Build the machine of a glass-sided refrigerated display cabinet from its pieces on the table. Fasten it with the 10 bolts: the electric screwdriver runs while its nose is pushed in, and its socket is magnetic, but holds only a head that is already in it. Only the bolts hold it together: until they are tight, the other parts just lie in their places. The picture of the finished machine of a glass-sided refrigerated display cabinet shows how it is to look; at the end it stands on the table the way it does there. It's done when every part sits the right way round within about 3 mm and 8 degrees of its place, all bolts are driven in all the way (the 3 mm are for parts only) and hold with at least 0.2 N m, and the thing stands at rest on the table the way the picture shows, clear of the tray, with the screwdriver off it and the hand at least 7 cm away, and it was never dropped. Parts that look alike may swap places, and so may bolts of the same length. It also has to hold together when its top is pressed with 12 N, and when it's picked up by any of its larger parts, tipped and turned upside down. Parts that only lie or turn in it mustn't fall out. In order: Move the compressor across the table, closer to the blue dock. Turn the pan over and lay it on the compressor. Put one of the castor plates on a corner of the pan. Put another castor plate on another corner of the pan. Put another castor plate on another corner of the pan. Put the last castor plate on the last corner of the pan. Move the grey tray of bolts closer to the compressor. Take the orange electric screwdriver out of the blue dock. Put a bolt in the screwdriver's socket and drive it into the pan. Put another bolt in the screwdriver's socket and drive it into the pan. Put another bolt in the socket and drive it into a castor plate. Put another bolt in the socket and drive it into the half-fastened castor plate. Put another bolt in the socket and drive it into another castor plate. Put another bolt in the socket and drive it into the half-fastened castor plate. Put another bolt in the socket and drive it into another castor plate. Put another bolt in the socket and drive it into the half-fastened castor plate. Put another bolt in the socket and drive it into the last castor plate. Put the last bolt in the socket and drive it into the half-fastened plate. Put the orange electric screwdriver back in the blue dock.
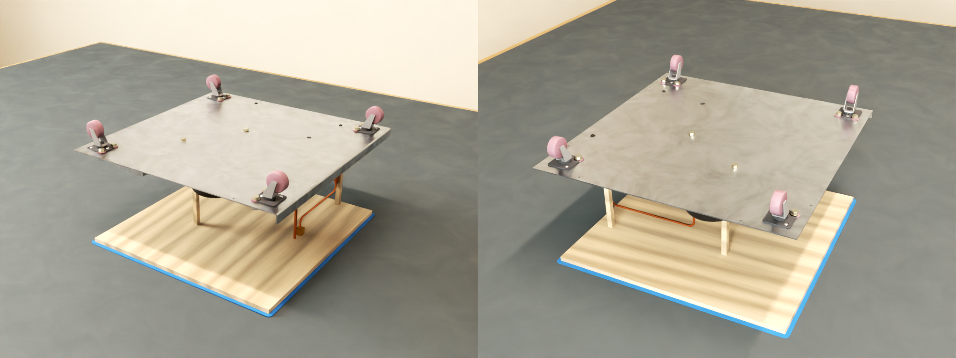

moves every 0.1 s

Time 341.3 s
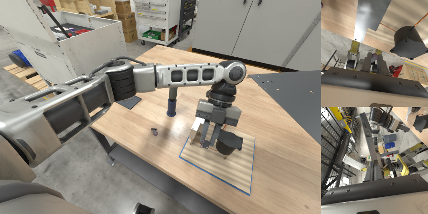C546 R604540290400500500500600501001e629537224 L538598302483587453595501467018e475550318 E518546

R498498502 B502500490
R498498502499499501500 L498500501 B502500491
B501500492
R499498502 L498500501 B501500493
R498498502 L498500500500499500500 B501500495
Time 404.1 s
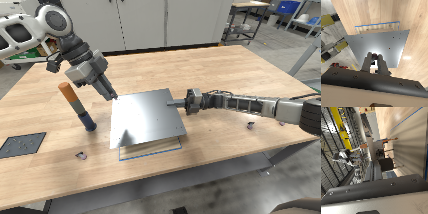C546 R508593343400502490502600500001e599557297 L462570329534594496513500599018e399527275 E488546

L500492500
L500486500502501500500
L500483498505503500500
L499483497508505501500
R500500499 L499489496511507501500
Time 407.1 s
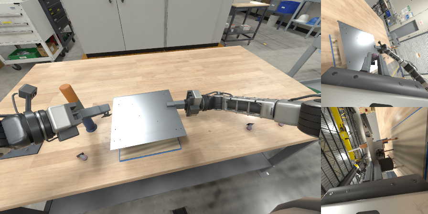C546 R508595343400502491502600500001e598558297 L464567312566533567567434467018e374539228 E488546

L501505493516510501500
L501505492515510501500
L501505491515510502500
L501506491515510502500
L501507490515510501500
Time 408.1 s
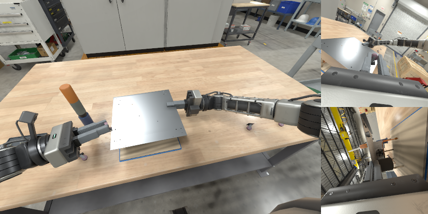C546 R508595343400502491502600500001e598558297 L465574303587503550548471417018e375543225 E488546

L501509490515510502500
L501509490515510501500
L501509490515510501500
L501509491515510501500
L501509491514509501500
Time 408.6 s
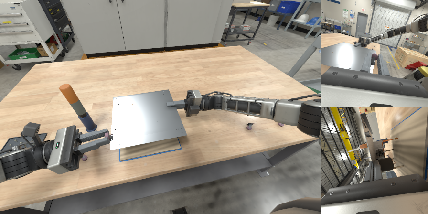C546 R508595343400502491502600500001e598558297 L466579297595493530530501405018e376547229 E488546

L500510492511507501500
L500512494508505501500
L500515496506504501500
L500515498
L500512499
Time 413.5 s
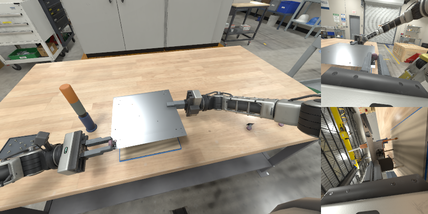C546 R508595343400502491502600500001e598558297 L466588297597491522523512403018e379553234 E488546

L500501505
L501501504
L502502503
L502502502
L503502501
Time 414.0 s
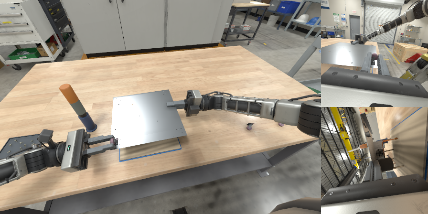C546 R508595343400502491502600500001e598558297 L467589299597491522523512403018e380554236 E488546

L503502500
L503502500
L502501500
L502501500
L502502500
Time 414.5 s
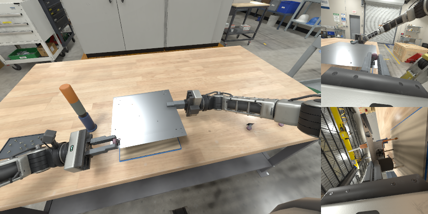C546 R508595343400502491502600500001e598558297 L468590299597492522523512403018e380555237 E488546

L502502500
L502501500
L503501501
R500499500499500502500 L500500500
hold
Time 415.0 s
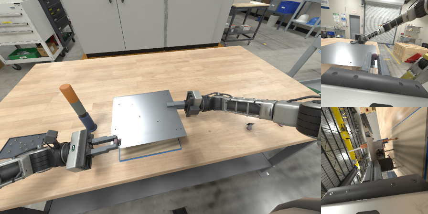C546 R508596343400500491500600500001e598559297 L469590299597491522523512403018e381556237 E488546

hold
hold
hold
hold
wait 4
L500501500500500499500
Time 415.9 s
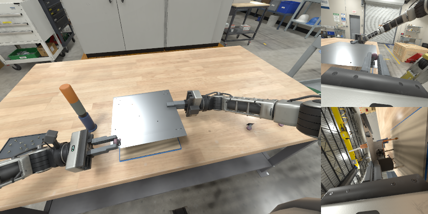C546 R508595343400501491501600500001e598559297 L468590299597492522523512403018e380556237 E488546

hold
L500501499
hold
hold
L500501499
hold
hold
hold
L500501500
L500500500
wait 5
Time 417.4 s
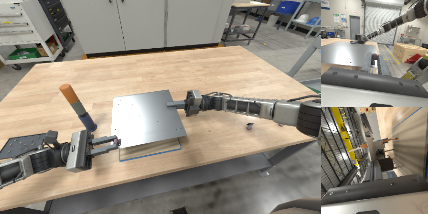C546 R508595343400501491501600500001e598559297 L468590299597491522523512403018e381556237 E488546

R500499500499500500500 Le507528476
hold
R500499499
hold
hold
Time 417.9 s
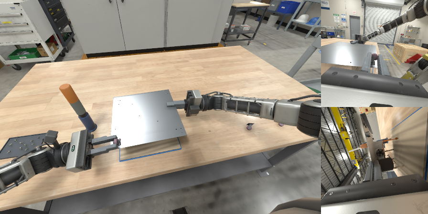C546 R508595343400501491501600500001e598558297 L468590299597490522523512403018e383563231 E488546

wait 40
L500501499500500501500
L500500499
hold
L500500498
hold
L501501499
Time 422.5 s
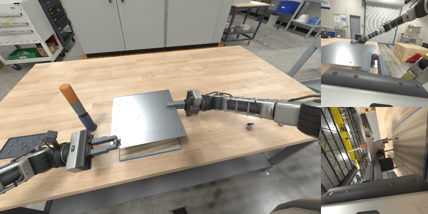C546 R508595343400501491501600500001e598558297 L468590299597491522523512404018e382563231 E488546

hold
L501500500
hold
L500500500
hold
L499500500
hold
L500500499
hold
L500501499
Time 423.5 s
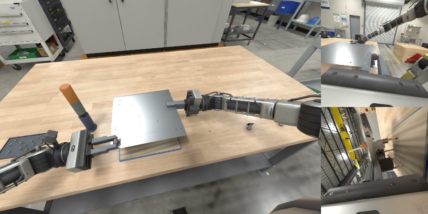C546 R508595343400501491501600500001e598558297 L468590299597491522523512403018e382563231 E488546

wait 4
L500500499
hold
hold
Le519537474
hold
hold
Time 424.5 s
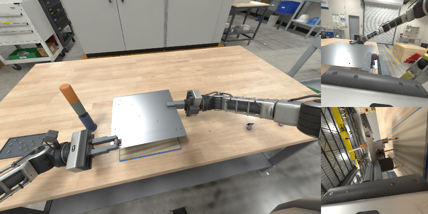C546 R508595343400501491501600500001e598558297 L469590299597491521522512403018e386571226 E488546

L498502501
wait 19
L500500501
hold
hold
hold
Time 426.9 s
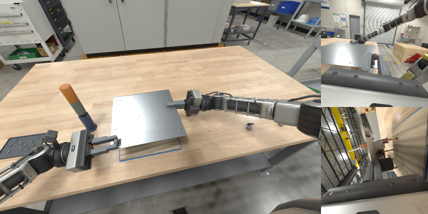C546 R508595343400501491501600500001e598558297 L469590299597491522523512403018e387572224 E488546

hold
L501500500
L501500501
hold
L500501501
L499500501
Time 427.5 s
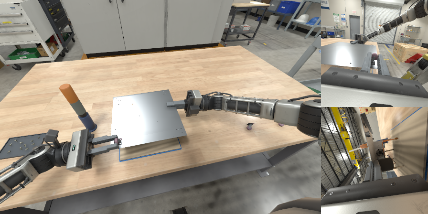C546 R508595343400501491501600500001e598558297 L469590299597491522523512403018e387572225 E488546

hold
L498501499
hold
hold
L500500499
hold
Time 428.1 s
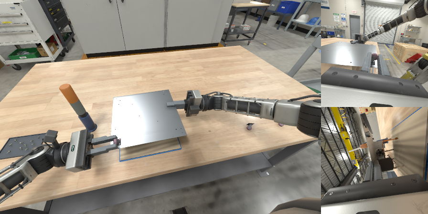C546 R508595343400501491501600500001e598558297 L468590299597491522523512403018e387572225 E488546

L501500499
hold
L501500500
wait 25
L501501500500500500515
L501501500500500500504
hold
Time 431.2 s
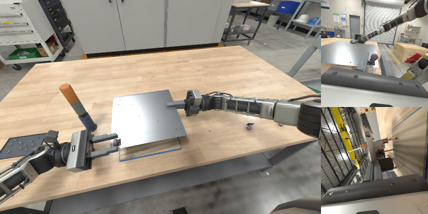C546 R508595343400501491501600500001e598558297 L469591299597491522523512403022e387573225 E488546

hold
L499499500500500500507
hold
hold
hold
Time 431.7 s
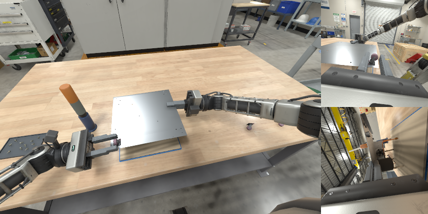C546 R508595343400501491501600500001e598558297 L468590299597491522523512403029e387572225 E488546

L498500499500500500508
L494500498
L489498497500500500516
L486495497
L487493497501500500508
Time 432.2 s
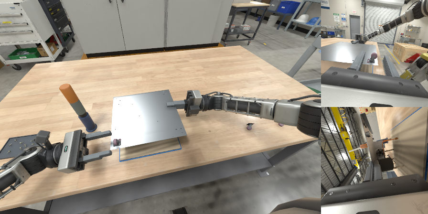C546 R508595343400501491501600500001e598558297 L464589298597491522523512403053e386570223 E488546

L490493497
L494494498
hold
hold
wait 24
R500499500499500501500
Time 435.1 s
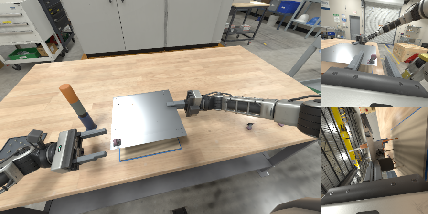C546 R508595343400501491501600500001e598558297 L461587297597491522523513403061e384568222 E488546

R500499500499500503500
R500499500500500503514
R500498500500500502508
R500500499499500501500
hold
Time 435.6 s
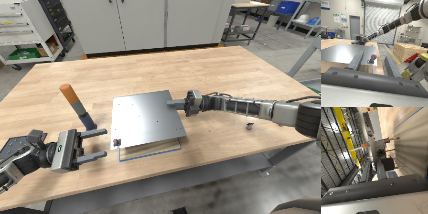C546 R508595343400498491498600500015e598559297 L461587298597491522523513403061e384568222 E488546

hold
hold
hold
hold
R500501500500500500511
hold
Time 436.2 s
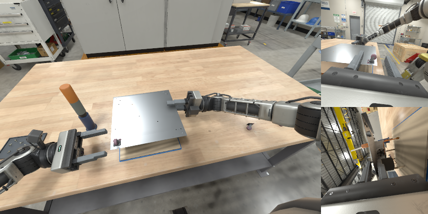C546 R508595343400498491498600499018e597560297 L461587298597491522523513403061e384568222 E488546

hold
hold
R502500500
R507500501
R513500503500500500505
R520499505
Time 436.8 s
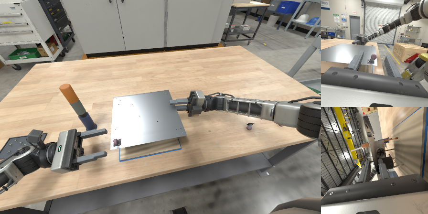C546 R511595344400498491498600499023e598559296 L461587298597491522523513403061e384568222 E488546

R526498506
R527496506
R524494505500500500507
R518494504
R512496503
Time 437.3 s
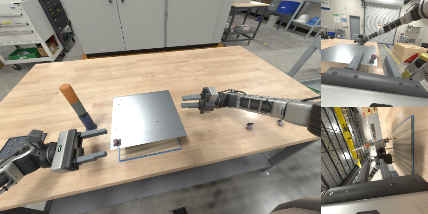C546 R524593347400498491498600499030e602557294 L461587298597491522523513403061e384568222 E488546

hold
R501499501
hold
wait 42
E493499
E471496
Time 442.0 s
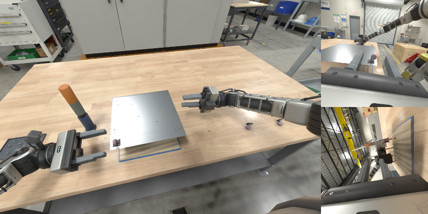C546 R524595349400498491498600499030e601560296 L460590300597491522523513403061e382571224 E487546

E439493
E411490
E401489
E412490
E442493
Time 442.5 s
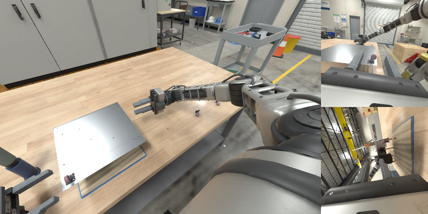C543 R473597348413498451498600499030e565561330 L435592276580491559560513421061e395573176 E463543

hold
hold
hold
hold
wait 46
R503498501499501500500
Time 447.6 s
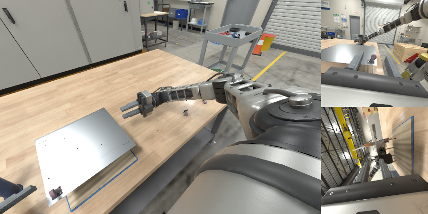C542 R461597344418498442498600498030e554562336 L430592269574491567568513427061e401573165 E458543

R506496503497503500500
R510494505495505499500
R513491506493507499500
R518487509490510499500
R521485512488511498500
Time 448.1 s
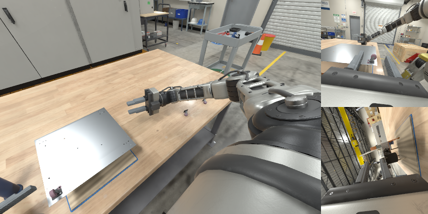C542 R469592348411492455499599485030e564559335 L430592269574491567568513427061e401573165 E458543

R524486513487512498500
R524486513487513499500
R524487514487513499500
R524488514487513498500
R525490513487513498500
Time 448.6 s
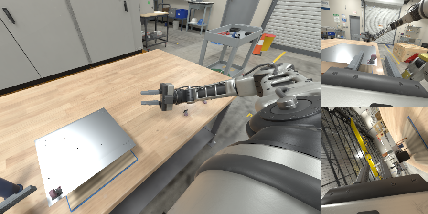C542 R482585355403488481496592461030e580551329 L430592269574491567568513427061e401573165 E458543

R526492513487512499500
R526494513487512499500
R525494513487513498500
R525495513487513498500
R525497513487513499500
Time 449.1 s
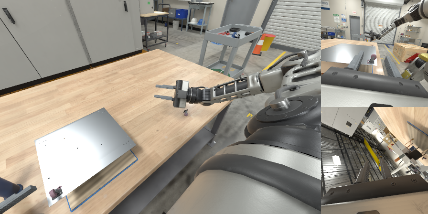C542 R495582362401489505488581443030e590540323 L430592269574491567568513427061e401573165 E458543

R526498514487513499500
R527498514487512498500
R527499513487512498500
R526501513487513498500
R526503513487513498500e509486488
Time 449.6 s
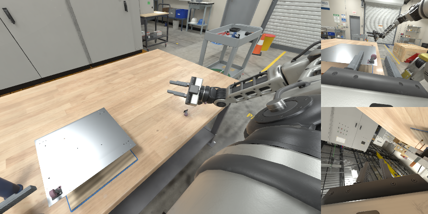C542 R511582370406498534473564428030e596530317 L430592269574491567568513427061e401573165 E458542

R527504514488513498500
R527504514488513499500
R527506513487513499500
R527508512487513498500
R527508512487513498500
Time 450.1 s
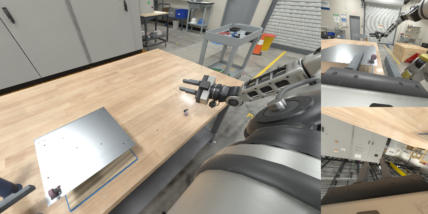C543 R525581375416510553458549424030e599520311 L430589268574491567568513427061e401571164 E458543

R528509512487513498500
R528511512487513498500
R527512512487513498500
R527512512487513498500e504495494
R528513512487513498500
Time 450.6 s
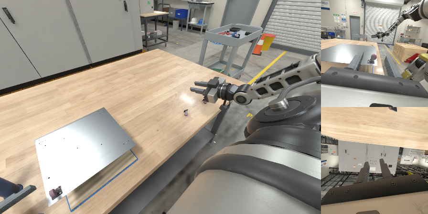C542 R540590383431528567440531426030e601518308 L430592269574491567568513427061e401573165 E458543

R529514512487512499500
R529517510487512498500
R528517511487513498500
R528518510487513498500
R528520510487513498500
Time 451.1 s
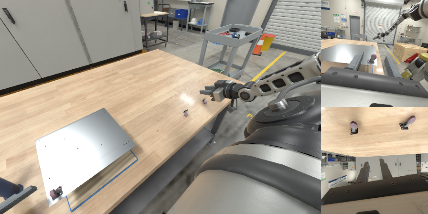C542 R557601389451549572423514438030e601517308 L430593269574491567568513427061e401573165 E458543

R527521509487513498500
R526521509487512498500
R522521508490510498500
R517523506493508499500
R509522504496505499500
